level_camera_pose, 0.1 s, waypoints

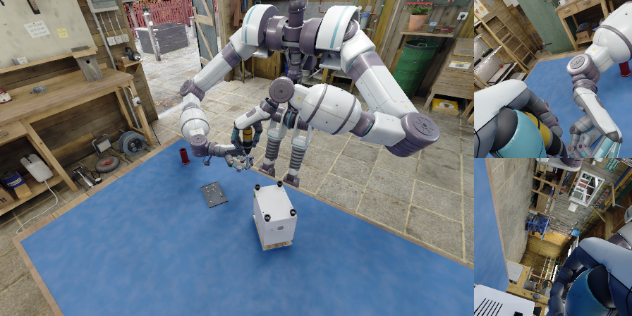R 16 644 708, 56 19 -80, 83 -12 55, 0, tips 25 50 133, 28 67 135, 9 54 84. L 15 521 715, -1 100 0, 99 1 16, 27, tips 21 -32 153, 34 -78 154, 10 -81 154. Base. Camera 843, -3 64 77, 100 5 0
R504661427556519420583488555000t500500500i500500500m500500500 L504630429499600500599501516027t500500500i500500500m500500500 B500500500

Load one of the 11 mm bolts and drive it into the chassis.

R504662428556520420583488555001t500503499i500496498 L504630429499600500599501515012t503470490i497514496m499517493
